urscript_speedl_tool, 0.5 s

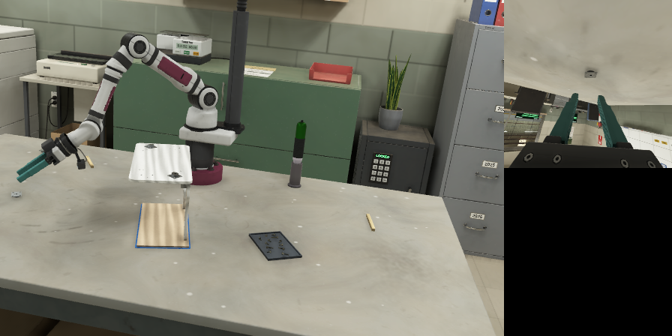R -630 601 1541, -77 58 -26, 37 7 -93, 37. Camera 669, 3 32 95, 100 -9 0

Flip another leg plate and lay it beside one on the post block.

speedl(in_tool([0.059, 0.005, 0.060, 0.00, 0.00, 0.00]), a=5)
rq_move(136)
